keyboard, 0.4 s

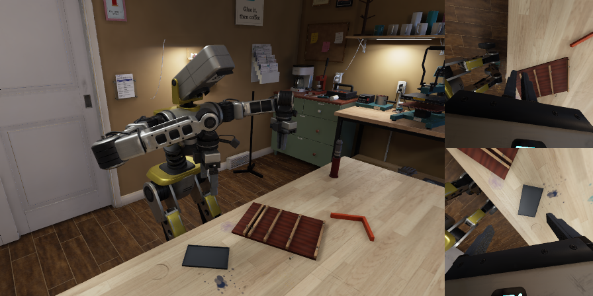R -42 423 788, 1 100 0, 31 0 -95, 110. L 257 422 1117, 0 100 0, 54 0 -84, 11. Base. Camera 679, 0 36 93, 100 0 0

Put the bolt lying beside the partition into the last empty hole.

R> a1 B 3 0 3.2
